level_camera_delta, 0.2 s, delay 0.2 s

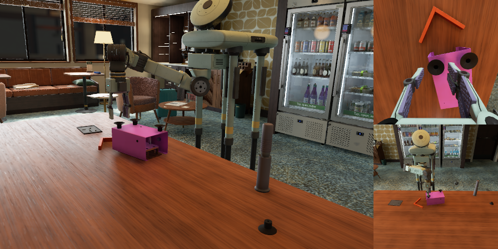R -276 255 1194, 0 100 0, 78 0 62, 54. Base. Camera 419, 1 24 97, 100 -2 0

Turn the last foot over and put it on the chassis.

B500510500
